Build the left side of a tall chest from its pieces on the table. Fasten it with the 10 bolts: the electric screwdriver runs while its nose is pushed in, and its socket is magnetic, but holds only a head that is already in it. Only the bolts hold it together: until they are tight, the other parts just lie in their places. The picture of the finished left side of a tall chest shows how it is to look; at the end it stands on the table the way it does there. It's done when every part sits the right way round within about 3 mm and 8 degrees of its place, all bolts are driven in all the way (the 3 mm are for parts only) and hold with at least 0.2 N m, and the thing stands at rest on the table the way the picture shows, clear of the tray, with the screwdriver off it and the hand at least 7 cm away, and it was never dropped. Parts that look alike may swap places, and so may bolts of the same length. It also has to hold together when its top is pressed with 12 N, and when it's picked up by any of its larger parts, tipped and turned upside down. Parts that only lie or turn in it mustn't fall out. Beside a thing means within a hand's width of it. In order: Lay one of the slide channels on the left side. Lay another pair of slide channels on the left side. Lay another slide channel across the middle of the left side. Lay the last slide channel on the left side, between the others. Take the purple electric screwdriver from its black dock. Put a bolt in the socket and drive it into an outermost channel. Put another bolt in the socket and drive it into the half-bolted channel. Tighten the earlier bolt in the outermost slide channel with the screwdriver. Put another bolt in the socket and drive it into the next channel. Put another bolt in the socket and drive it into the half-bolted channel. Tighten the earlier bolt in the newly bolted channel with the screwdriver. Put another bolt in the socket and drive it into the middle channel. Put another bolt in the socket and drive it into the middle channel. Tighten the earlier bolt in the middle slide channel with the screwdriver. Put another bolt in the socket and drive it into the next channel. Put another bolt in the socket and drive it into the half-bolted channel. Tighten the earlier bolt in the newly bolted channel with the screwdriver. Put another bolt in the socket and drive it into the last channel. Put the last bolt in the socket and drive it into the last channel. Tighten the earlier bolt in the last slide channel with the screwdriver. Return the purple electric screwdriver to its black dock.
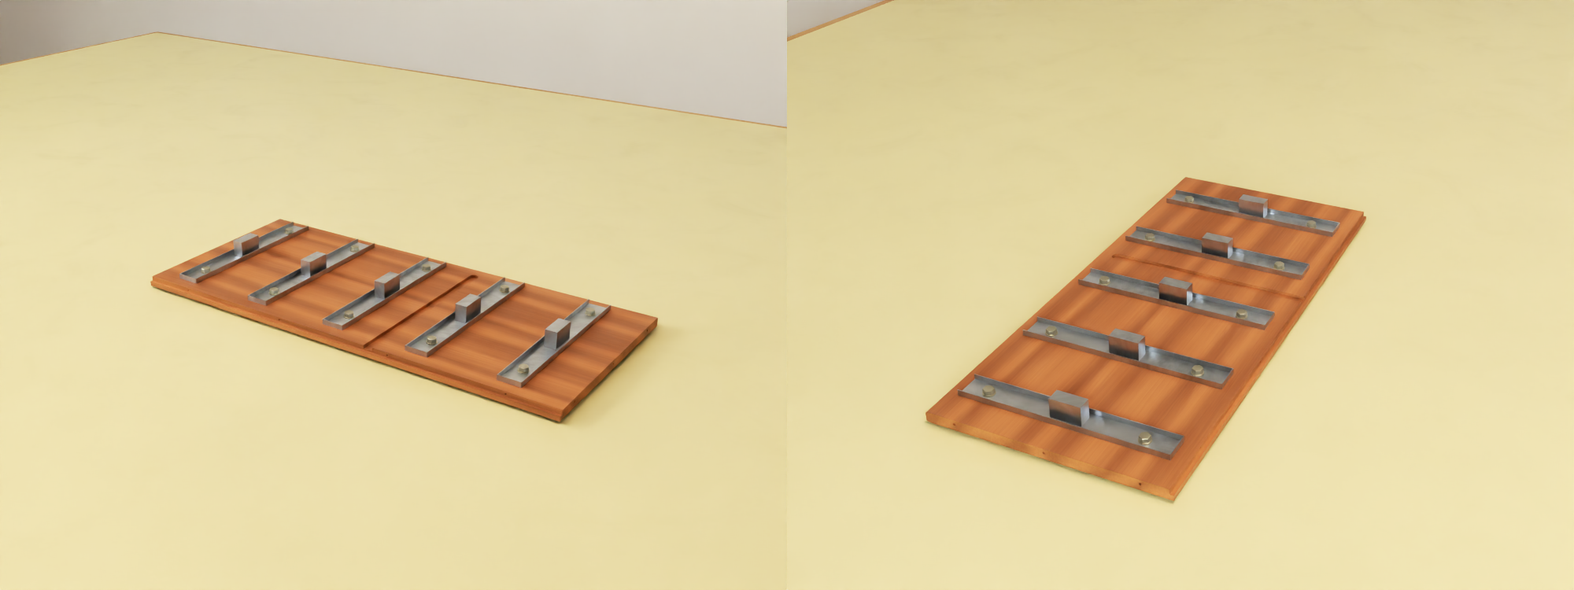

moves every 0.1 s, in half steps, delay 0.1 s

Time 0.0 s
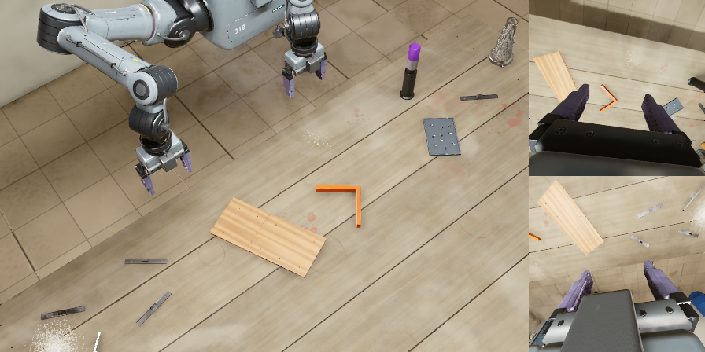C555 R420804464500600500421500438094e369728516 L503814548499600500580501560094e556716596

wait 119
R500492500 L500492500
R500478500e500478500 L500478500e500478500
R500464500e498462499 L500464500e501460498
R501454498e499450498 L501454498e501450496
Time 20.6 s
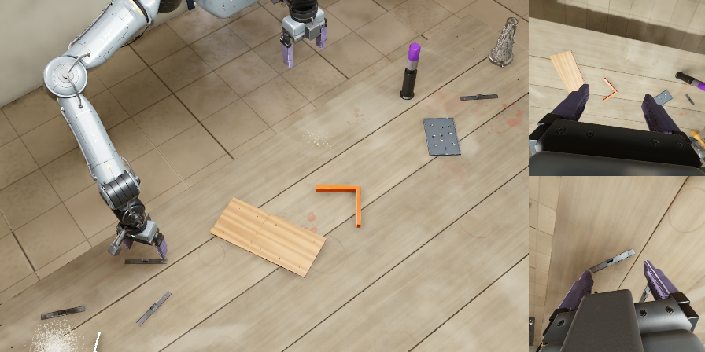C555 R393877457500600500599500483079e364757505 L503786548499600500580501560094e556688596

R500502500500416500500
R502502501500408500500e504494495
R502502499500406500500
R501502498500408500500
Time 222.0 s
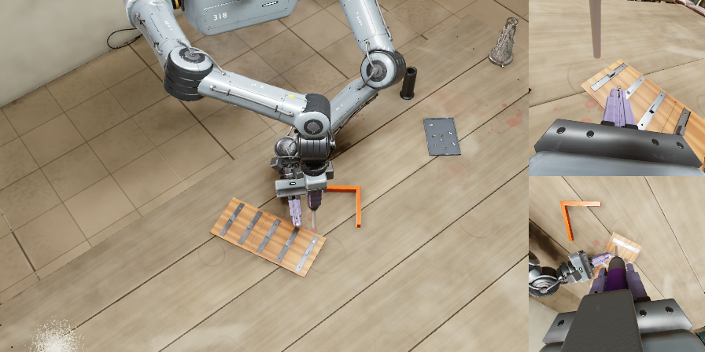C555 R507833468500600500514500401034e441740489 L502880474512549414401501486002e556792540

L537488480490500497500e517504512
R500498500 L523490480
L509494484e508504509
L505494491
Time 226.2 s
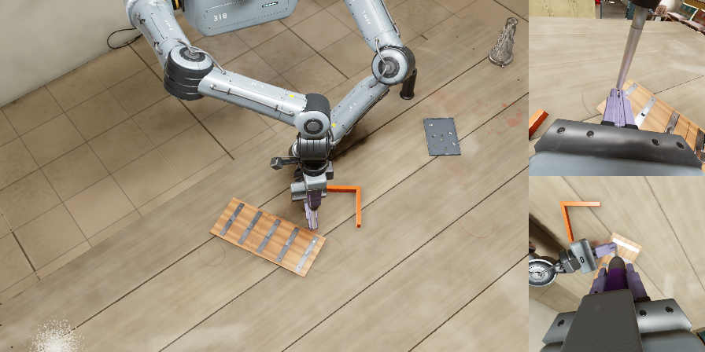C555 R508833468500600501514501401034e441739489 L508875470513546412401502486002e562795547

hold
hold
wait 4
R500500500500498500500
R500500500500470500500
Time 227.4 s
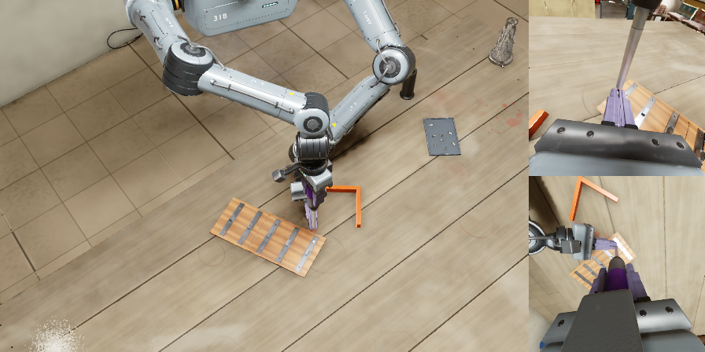C555 R508833468500600501576501434034e442734490 L508875470513545412401502486002e562796547

R500500500498406499500
R500500500498406499500
R501500498498406499500
R501500498500406500500
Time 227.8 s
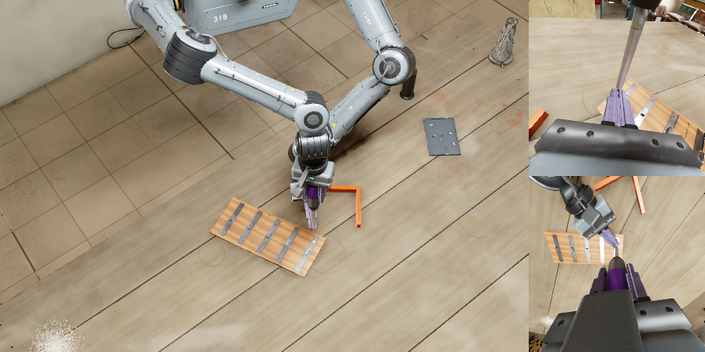C555 R508833469500600500600500502034e444729492 L508875470513545412401502486002e562796547

R500500500500408500500e505494504
R502500501498434499500
R500500500500474500500e497506497
hold
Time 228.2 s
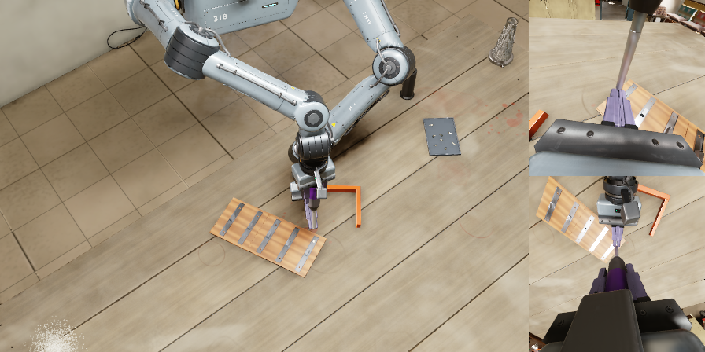C555 R508834469499600500592501539034e444728492 L507875470513545412401502486001e562796546

hold
hold
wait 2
R501498498498500499500
hold
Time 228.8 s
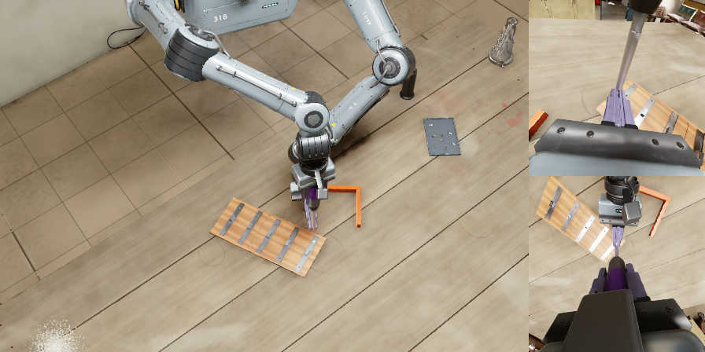C555 R508833469500600500592500539034e444729492 L508874470513545412401502486001e562796546

L500498500
hold
hold
hold
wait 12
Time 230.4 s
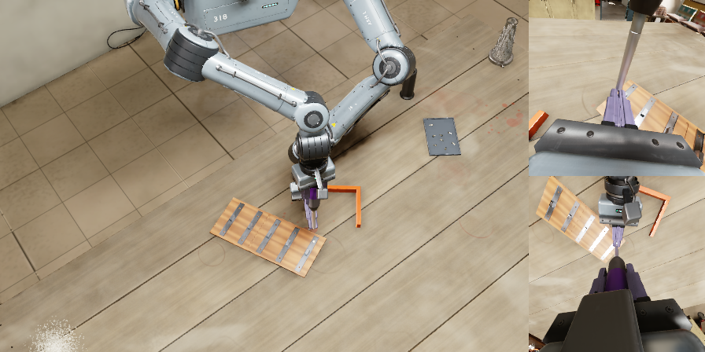C555 R508833469500600500592500539034e444729492 L508874470513545412401502486001e562796546

hold
hold
L500502500500500500514
L500502500500500500509
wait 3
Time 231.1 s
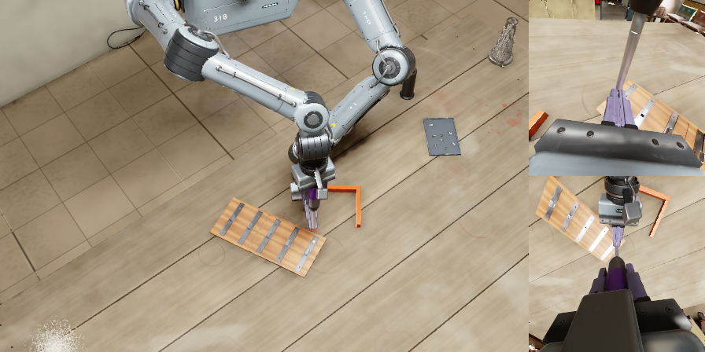C555 R508834469500600500592500539034e444729492 L508875470513545412401502486001e562796546

hold
hold
hold
L499498502
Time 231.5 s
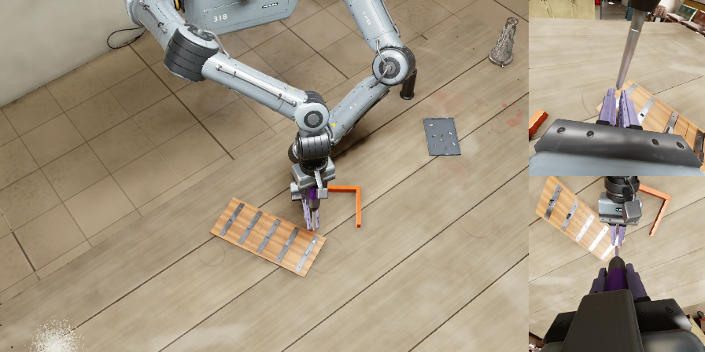C555 R508833469500600499592501539034e444728492 L507875470513545412401502486010e562796547

L499498510
L499498523502500501500e505504510
L506498544504500499500
R500500500500502500500 L517498562509500498500
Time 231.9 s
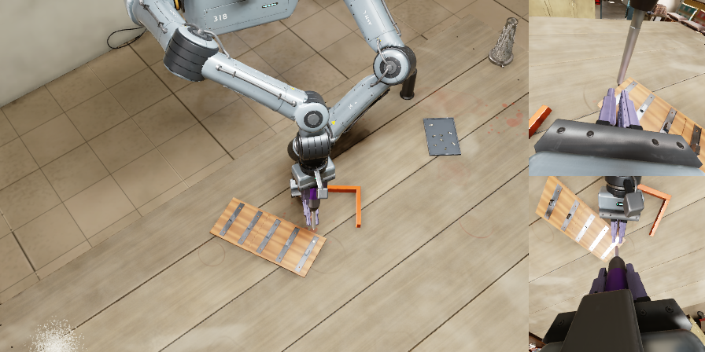C555 R508833469500600499592501539034e444728492 L508874476513547413401502486010e563796548

R499502498500510500500 L542500563518500495500
R497502491500522500500 L566504560528502492500
R493506481502544501500 L581506558532504491500
R489510476501564498500 L583508557534504491500
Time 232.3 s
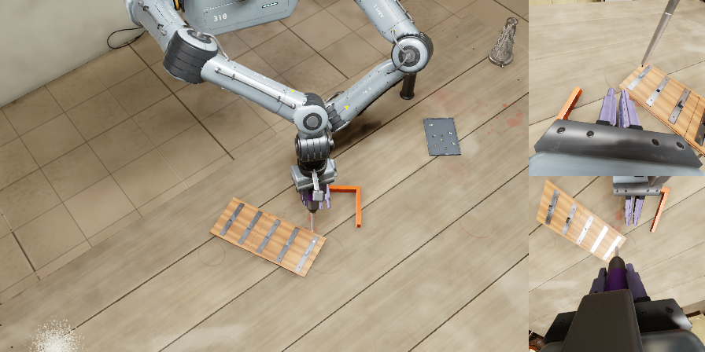C555 R507835466500600500599500514034e443731491 L523875491515564425401511490010e579790558

R484510470500580500500 L583508557535504494500
R481512465500590500500 L584506559535504494500
R484514464500590500500 L587506558535506494500
R482516463500592500500 L585506557535506494500
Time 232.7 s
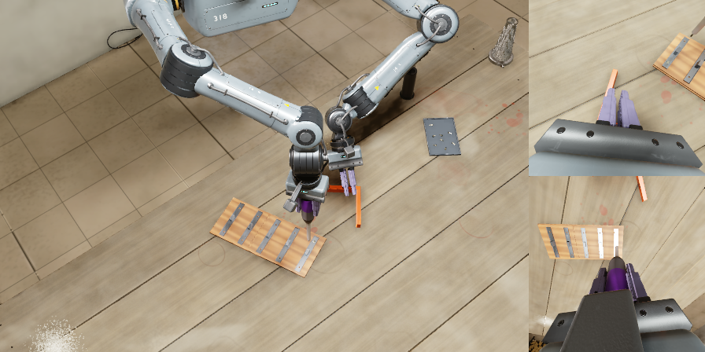C555 R503838459500600500590500456034e440739488 L540876502516579441402517496010e594783577

R482514463500592500500 L586504560537506495500
R483514466500590500500e499528498 L586504562537506496500
R485512468500580500500 L588506562537506496500
R487516473500568500500 L586506562539506497500
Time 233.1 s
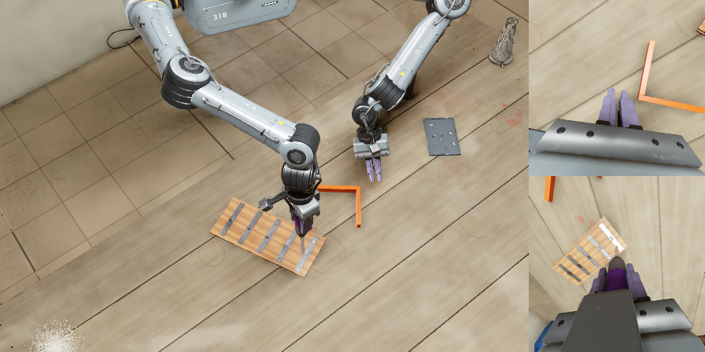C555 R498842450500600500536500407034e439746488 L561877518517593466403521508010e600774585

R489528482500550500500 L582506560538506499500
R493534489500534500500 L583504559536508498500
R497532495500518500500 L585504557536508498500
R501524498 L584502559537508501500
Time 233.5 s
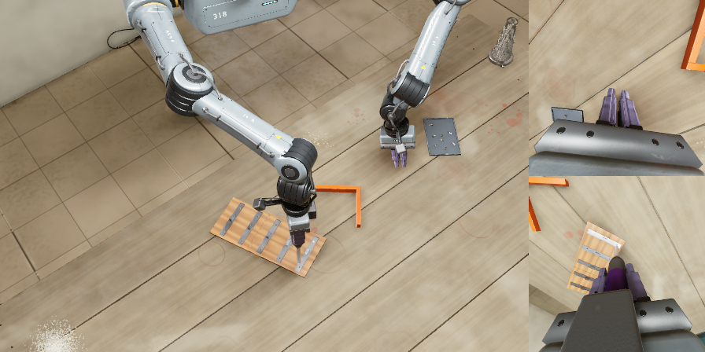C555 R497849448500600500514500401034e440752489 L580878531517598492404518520010e602769589

R501512498 L584502559537508503500
R502502499 L583502559535508502500
L583500559535508502500
R500498500 L581500556534508504500
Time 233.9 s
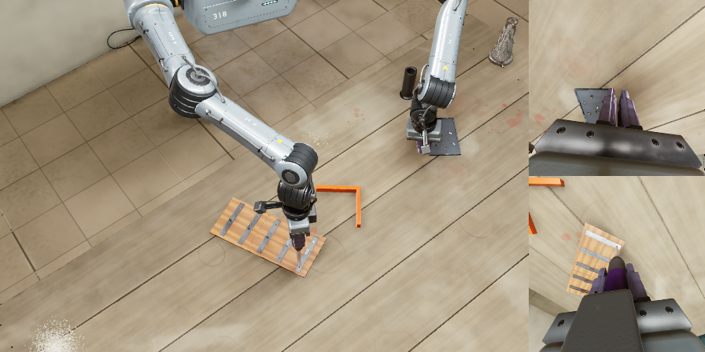C555 R497850448500600500514500401034e441754489 L597878543516598514405511529010e603767588

L574502552532506504500
L562506544526506504500
L545522530518504503500
L530538519512502502500
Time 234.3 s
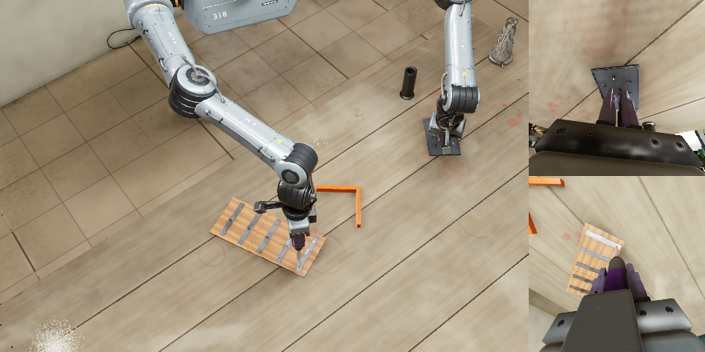C555 R497850448500600500515500401034e441754489 L612882553513593534406501534010e601769584

L512536508506502500500
L502528501
hold
L500504500
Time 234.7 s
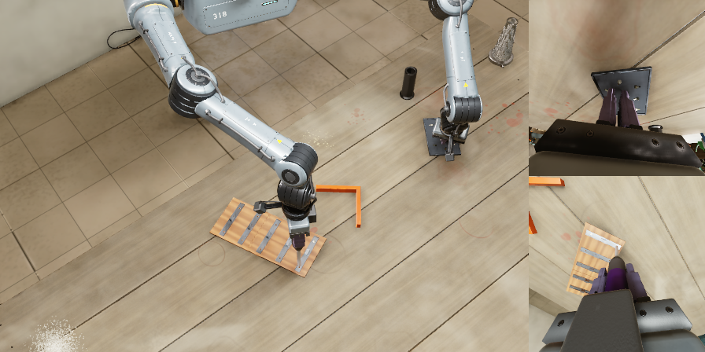C555 R497850448500600500515500401034e441754489 L612887553514592536406500535010e599773580

hold
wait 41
R500500500 L501502498
R500504500 L501504498
R500506500 L500508500
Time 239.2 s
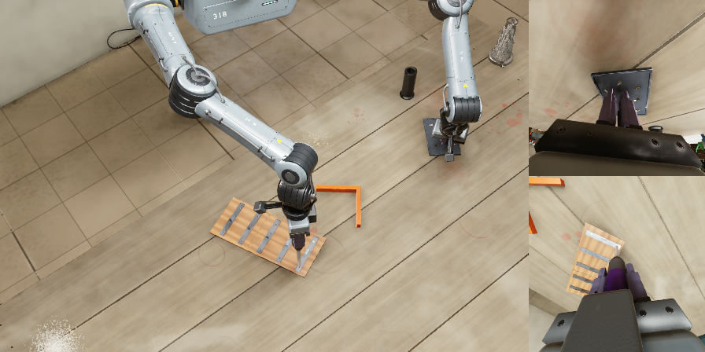C555 R497851448500600500515500401034e441754489 L613887553514592535406501535010e599773580

L499512502500502500500
R498500499 L499510502
R499500498 L500506500
hold
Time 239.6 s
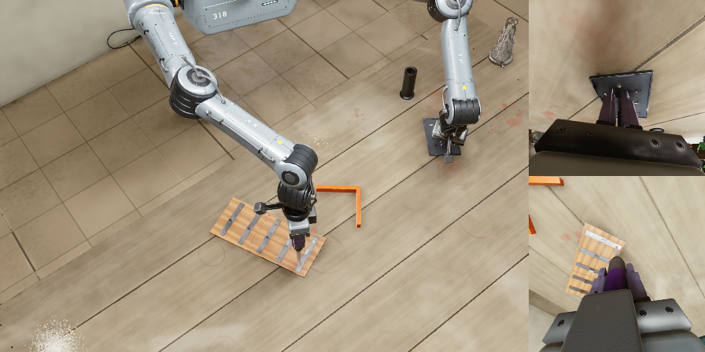C555 R497852448500600500515500401034e441755489 L613889554514592535406501535010e598774580

R502498499
R502498501
hold
R500500500
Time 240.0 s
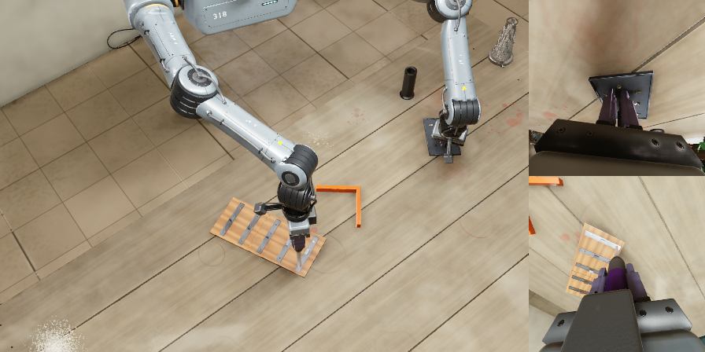C555 R497852448500600500515500401034e442755490 L613889554514592535407501536010e598774580

hold
hold
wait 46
R500500500 L500502500
R500502500 L500504500500502500500
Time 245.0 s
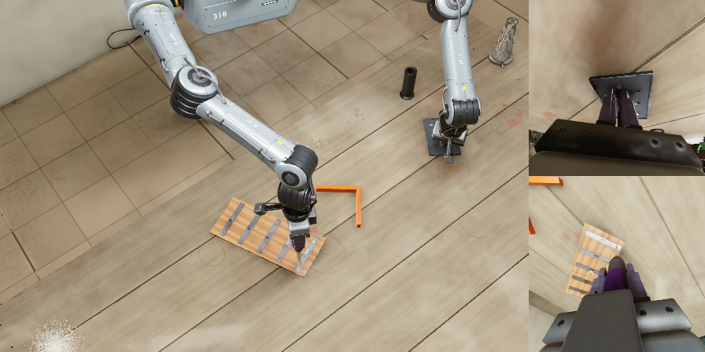C555 R497852448500600500515500401034e442755490 L613889553514592535407501536010e598774580

L500506500
L501504498
R501500498 L501502498
hold
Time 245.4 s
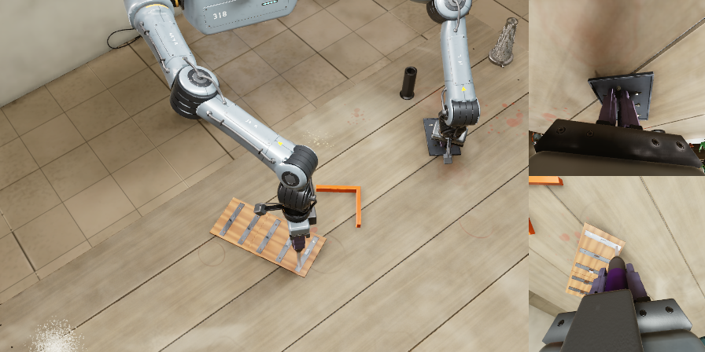C555 R497853448500600500515500401034e442755490 L613890554514592535407500536010e598774579

hold
R502498501
hold
R499498502
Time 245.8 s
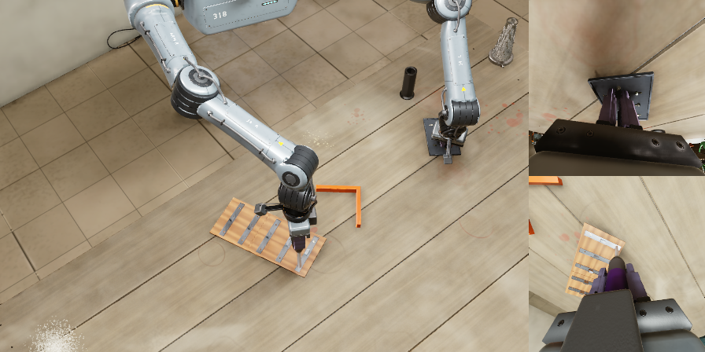C555 R497853448500600500515500401034e442755490 L613890554514592536407500536010e598774579

hold
R498500499
R499500498502502499500
hold
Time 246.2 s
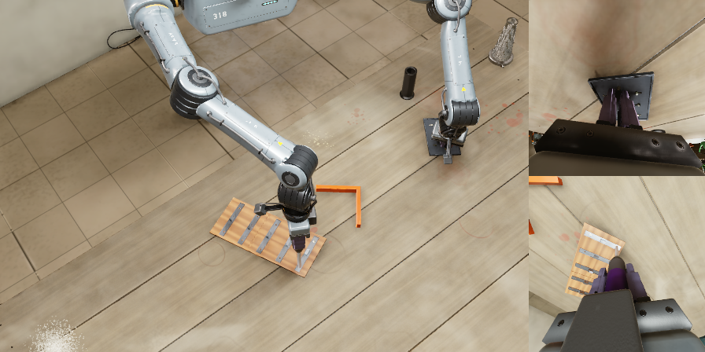C555 R497853448500600501514500401034e442755490 L613890553514592535407500536010e598774579

R502502501
L501502498500500500490
hold
hold
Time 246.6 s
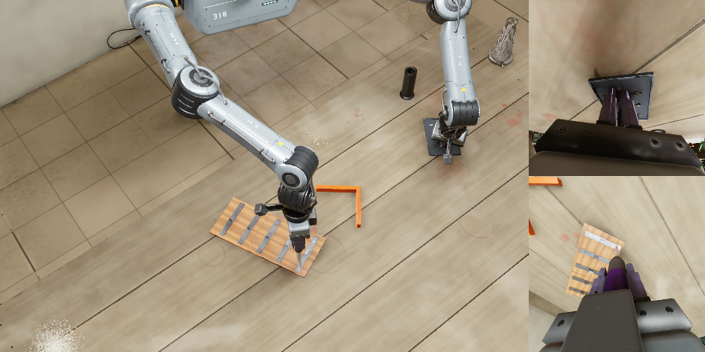C555 R497853448500600500514500401034e442755490 L613890553514592536407500536006e598775579

hold
hold
hold
hold
hold
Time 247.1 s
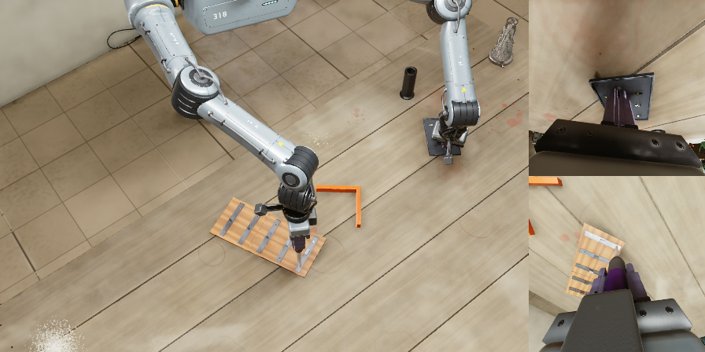C555 R497853448500600501514501401034e442755490 L613890553514592536407501536002e598775579

hold
hold
hold
hold
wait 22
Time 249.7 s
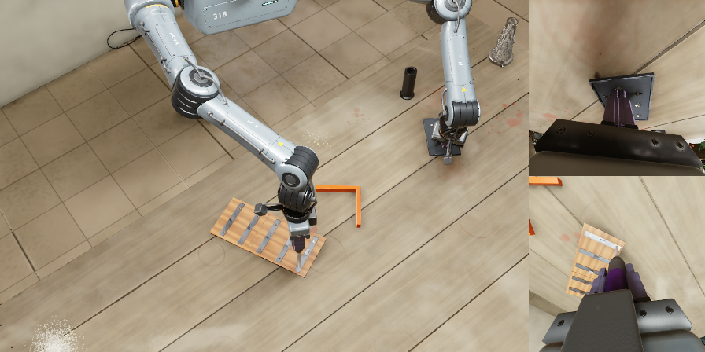C555 R497853448500600501514501401034e442755490 L613890553514592536407501536002e598775579

hold
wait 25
L499496502
L499486502
L498466499498500499500
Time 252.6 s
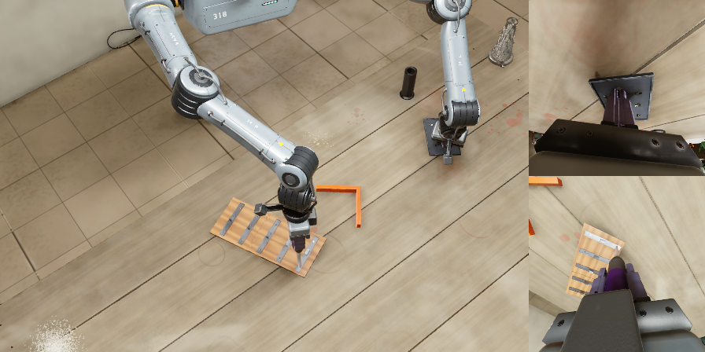C555 R497853448500600501514501401034e442755490 L613889553514592535407501536002e598774580

L492448493
L477450485494498498500
L454468471486496498500
L435484459480494498500
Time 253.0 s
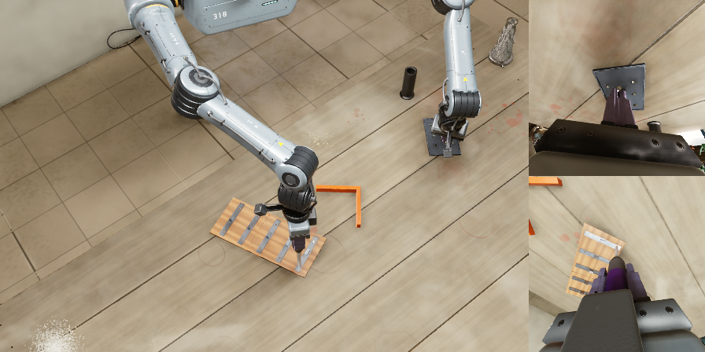C555 R497853448500600501514501401034e442756490 L609880550515594531407503536002e602768585

L421496449476494497500
R500504500 L415502443474494496500
R500506500 L412504444473492498500
R499508502 L411504444473492500500
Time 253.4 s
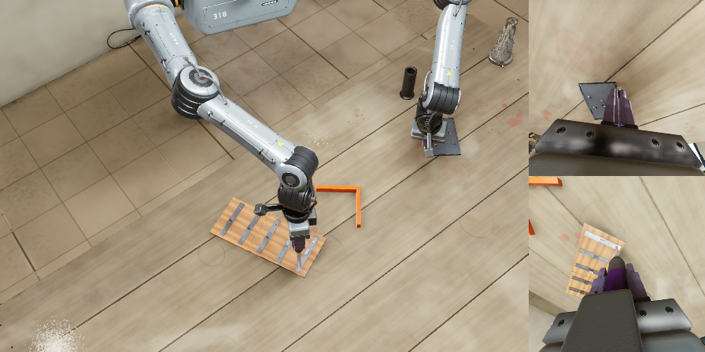C555 R497853448500600501514501401034e442756490 L591879539516598514405512530002e601770585

L411502444471492500500
L410502445471492500500
L410500445473492500500e487518475
L412500446473492500500
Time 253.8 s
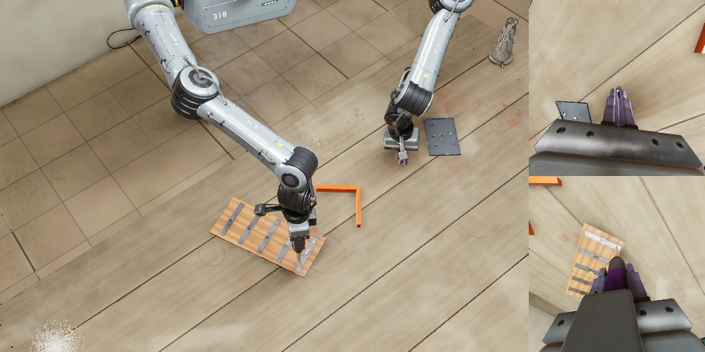C555 R497853448500600500514500401034e442756490 L570879527516598494404517520002e599774581

R500506500 L412500444473492500500
L410502445472494502500
L411500442472494502500
L412500444472492502500
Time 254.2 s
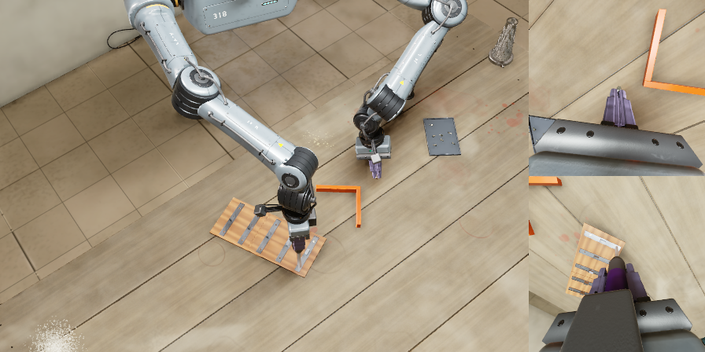C555 R497853448500600501514501401034e442756490 L550879514516595474402519510002e593781574

L412500444472492504500
R499506502 L412500446472494504500
L412498444472494504500e462524459
L410498445472494504500
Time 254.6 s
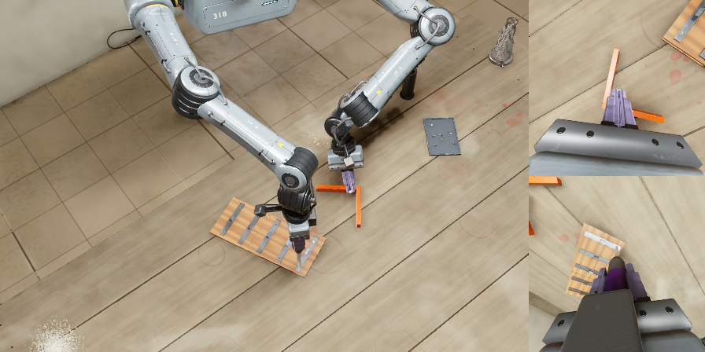C555 R497853448500600501514501401034e442756490 L528879500516587453402517499002e584788566

L411498444471496506500
L411498444471496506500
R501506502 L413498442471496506500
L411498444473496506500
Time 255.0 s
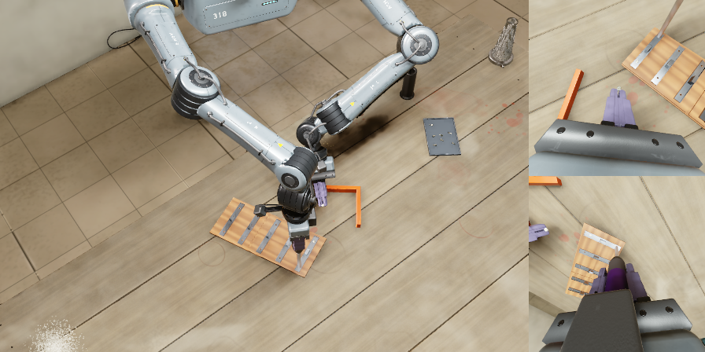C555 R497853448500600501514501401034e443756490 L507878488514575436401512492002e572791552

R500506500 L414498447473496506500
L420498453475496507500
L435498459479498506500
R499506502 L450504464484498505500
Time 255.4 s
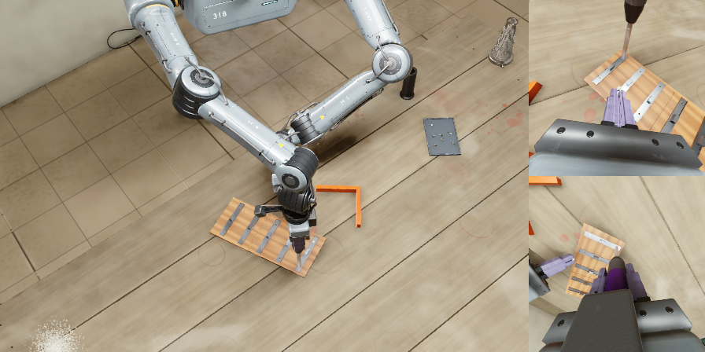C555 R497854448500600501514501401034e443756490 L491878478513564425401505488002e554791540

L464514468489498503500
L477526472491500502500
R500506500 L491534474
L498532479
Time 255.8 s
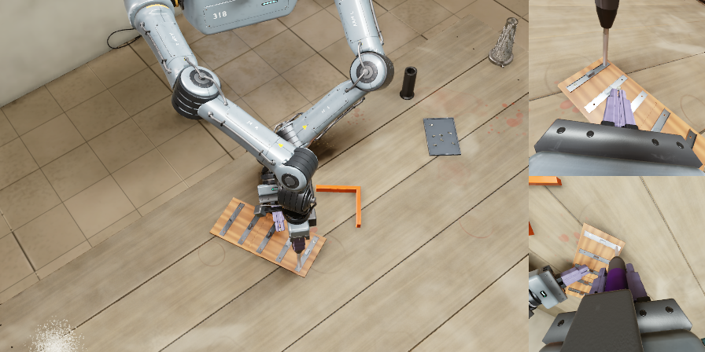C555 R497854448500600501514501401034e443756490 L484882471512558419401502486002e544794538

R501506502 L500522487
L502514494
R500508500 L501510498
L500508500
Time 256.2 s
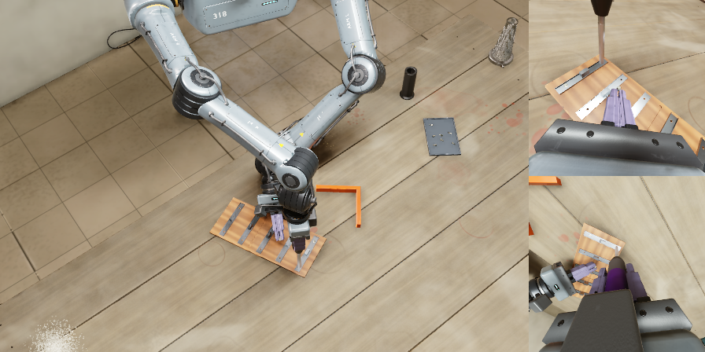C555 R497854448500600501514501401034e443756491 L484887468512558419401502487002e541796539

L500508500
L500506500
hold
R499506502 L502506501
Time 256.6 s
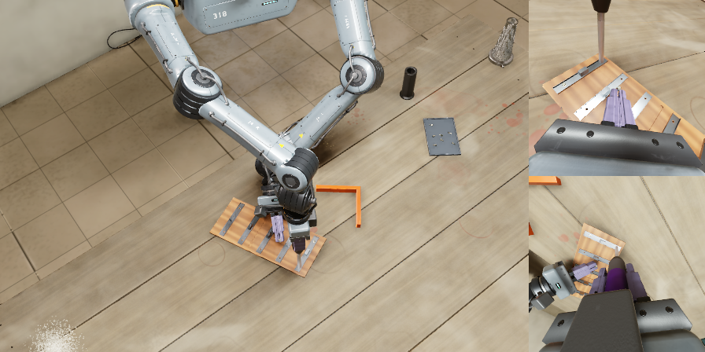C555 R497854448500600501514501401034e443756491 L484887468512558419401502486002e540796539

hold
hold
hold
R499506502500500500500
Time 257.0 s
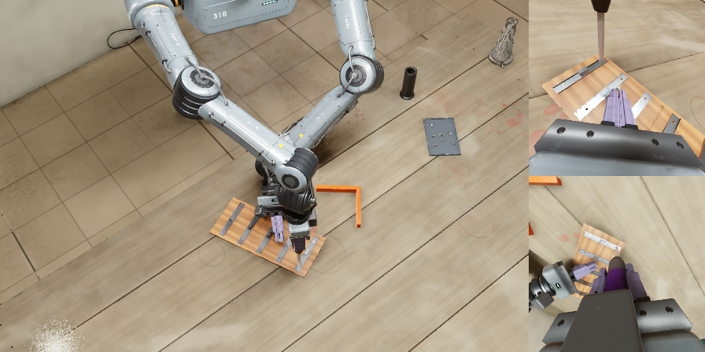C555 R497854448500600501514501401034e443756490 L484887468512558419401501486002e540796539

hold
hold
hold
hold
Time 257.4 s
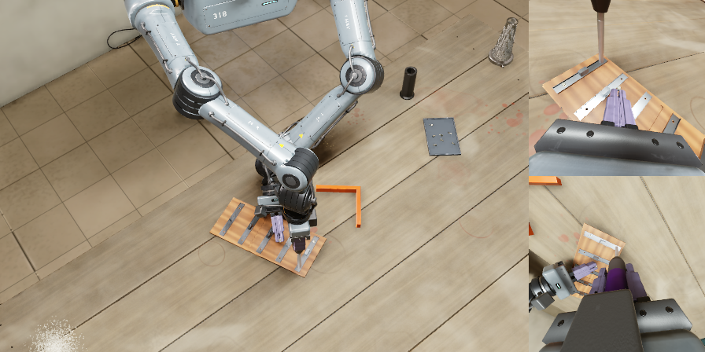C555 R497854448500600501514501401034e443756491 L484887468512558419401501486002e540796539

hold
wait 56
R498504499500498500500
R498502501500492500500
R498494501500492500500
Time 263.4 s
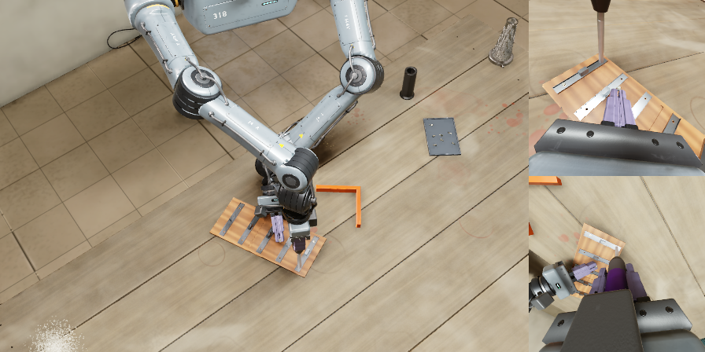C555 R497854448500600501516501401034e443756490 L484887468512558419401501486002e540796539

R498486501
R501476504
R505468510
R513476525500502500500
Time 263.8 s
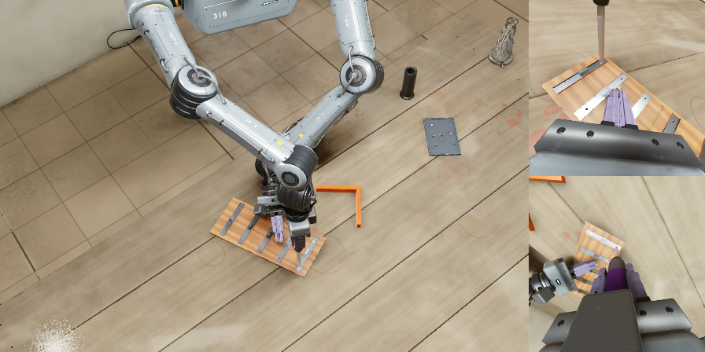C555 R497850449500600501518501402034e441753489 L484887468512558419401501486002e540796539

R523488547500504500500
R532496560500504500500
R536498567501504498500
R532500560
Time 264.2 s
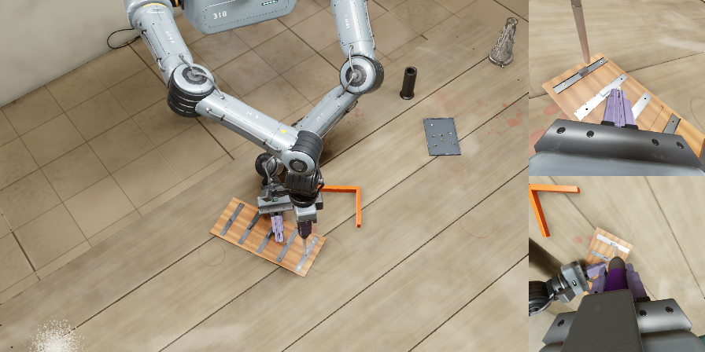C555 R503848460500600500516500401034e440753489 L484887468512558419401501486002e540796539

R521504542500502500500
R513510525
R505516510
R501516502
